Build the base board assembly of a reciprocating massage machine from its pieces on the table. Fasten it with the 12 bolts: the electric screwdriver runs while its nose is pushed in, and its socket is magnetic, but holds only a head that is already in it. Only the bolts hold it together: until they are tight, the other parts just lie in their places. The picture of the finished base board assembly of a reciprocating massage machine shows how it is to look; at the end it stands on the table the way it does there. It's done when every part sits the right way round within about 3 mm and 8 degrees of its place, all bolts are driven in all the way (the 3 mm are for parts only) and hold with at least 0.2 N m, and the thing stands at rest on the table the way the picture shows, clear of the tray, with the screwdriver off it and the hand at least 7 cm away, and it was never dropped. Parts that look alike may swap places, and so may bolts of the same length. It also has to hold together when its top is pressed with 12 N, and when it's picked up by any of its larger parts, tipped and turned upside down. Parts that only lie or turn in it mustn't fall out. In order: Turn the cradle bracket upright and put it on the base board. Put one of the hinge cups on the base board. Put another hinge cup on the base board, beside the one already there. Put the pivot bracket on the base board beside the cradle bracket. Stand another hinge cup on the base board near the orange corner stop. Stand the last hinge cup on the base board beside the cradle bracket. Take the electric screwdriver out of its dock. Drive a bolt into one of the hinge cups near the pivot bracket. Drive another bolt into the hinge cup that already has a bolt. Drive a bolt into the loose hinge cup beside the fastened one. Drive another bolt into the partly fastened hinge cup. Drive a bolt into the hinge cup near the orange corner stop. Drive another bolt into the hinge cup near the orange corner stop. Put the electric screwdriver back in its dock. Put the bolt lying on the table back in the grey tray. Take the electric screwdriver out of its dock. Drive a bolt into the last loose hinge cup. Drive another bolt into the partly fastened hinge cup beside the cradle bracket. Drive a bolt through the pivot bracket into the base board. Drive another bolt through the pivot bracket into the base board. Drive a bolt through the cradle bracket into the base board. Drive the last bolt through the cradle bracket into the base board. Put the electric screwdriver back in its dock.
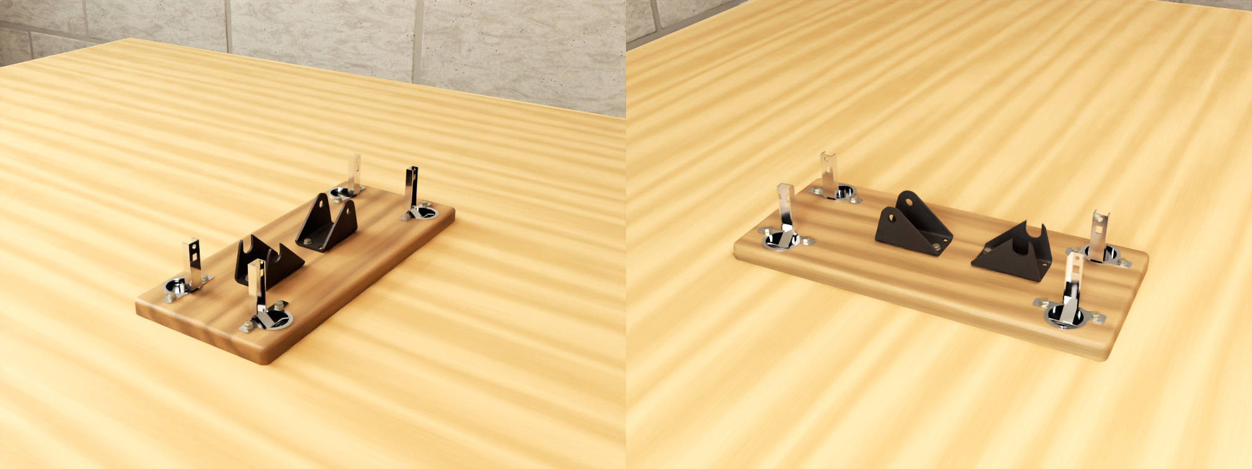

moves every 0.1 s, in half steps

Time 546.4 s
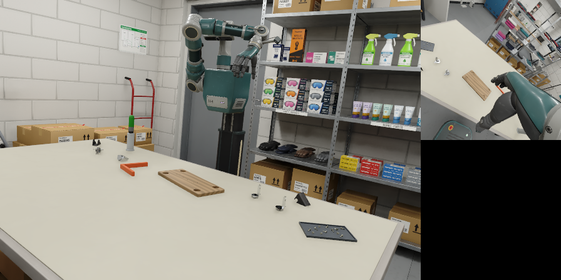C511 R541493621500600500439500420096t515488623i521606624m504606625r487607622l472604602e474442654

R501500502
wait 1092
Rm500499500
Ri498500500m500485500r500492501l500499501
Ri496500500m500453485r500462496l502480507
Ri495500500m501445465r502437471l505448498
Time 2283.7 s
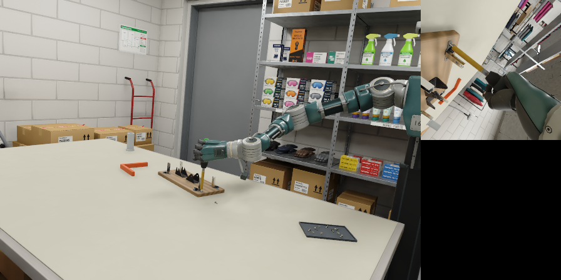C511 R492571552433509573428512432000t535564603i520538567m505537567r491533563l478532560e595532590

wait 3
Rm500508493
Rl500508489
hold
R504498500
hold
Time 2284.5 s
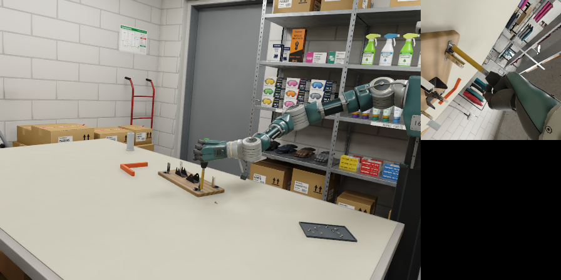C511 R492571552433509573428512432000t535564603i520538567m505536567r491533563l478532560e595532590

R504500500
R504500500
R504502500
R503502501
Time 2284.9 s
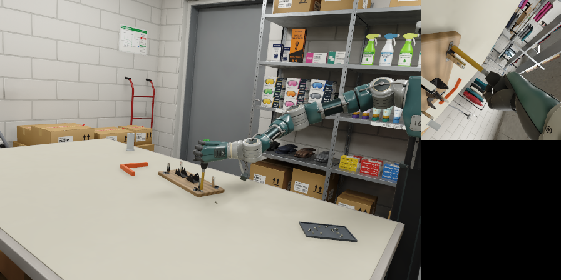C511 R492572552433509573428511432000t535564603i520538567m505536567r491533563l478532560e595533590

R503502501
R503504501
R503506501
R503508501
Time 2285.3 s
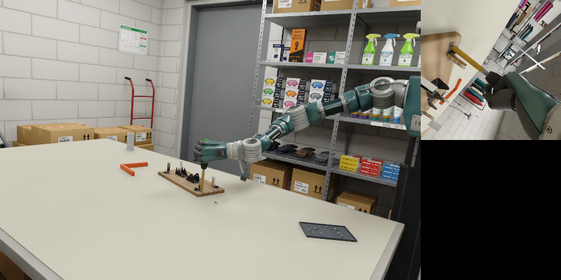C511 R492573553433510573427511432000t535564603i520538567m505536567r491533563l478532560e595533590

R503508501
hold
hold
R504506498
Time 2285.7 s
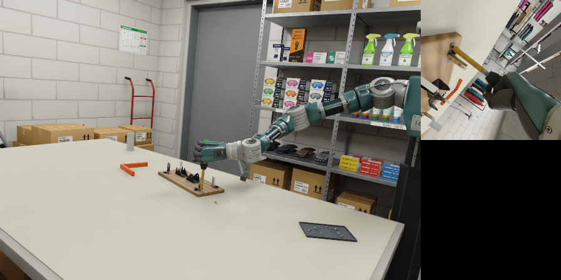C511 R492573553433511573427511432000t535564603i520538567m505536567r491533563l478532560e595533590

hold
R504506500
hold
hold
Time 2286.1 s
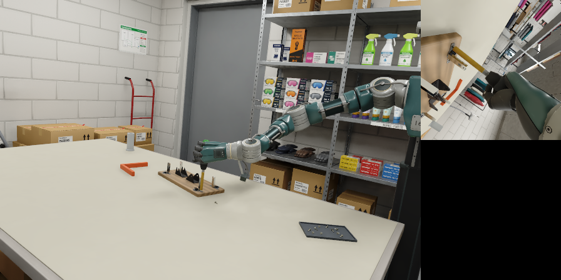C511 R492573553433511573427511432000t535564603i520538567m505536567r491533563l478532560e595533590

R504508500
hold
hold
hold
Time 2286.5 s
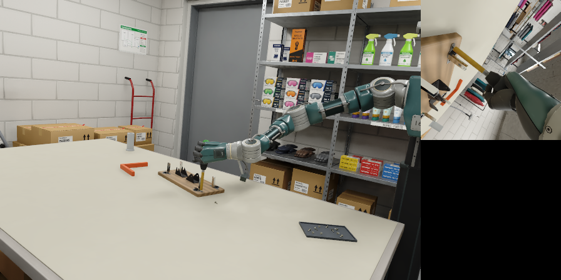C511 R492573553433511573427510432000t535564603i520538567m505536567r491533563l478532560e595533589

hold
R506508498
hold
R504508500
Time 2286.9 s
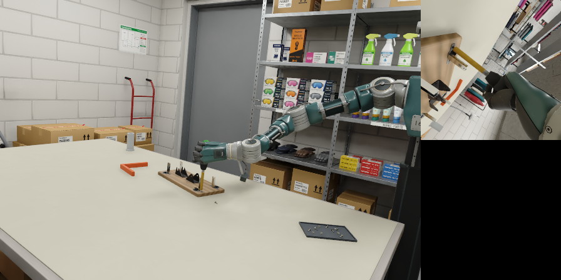C511 R492573553433511573427510432000t535564603i520538567m505536567r491533563l478532560e595534589

hold
R504510500
Rl500508488
hold
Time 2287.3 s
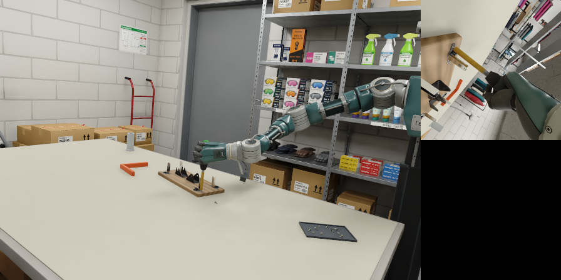C511 R492574553433511573427510432000t535564603i520538567m505536567r491533563l478531560e595534589

hold
hold
Rr500511491
R506510499
